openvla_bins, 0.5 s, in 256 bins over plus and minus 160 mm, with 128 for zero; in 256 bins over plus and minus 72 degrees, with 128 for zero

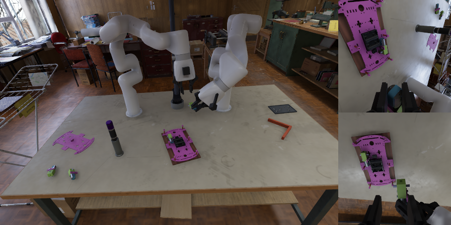R 91 -125 923, 15 92 37, 98 -19 7, 36. L 142 -34 899, -65 60 46, -76 -50 -42, 19. Camera 724, -8 -83 -55

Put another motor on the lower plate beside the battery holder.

128 128 128 128 128 128 104 111 124 129 125 137 133 0
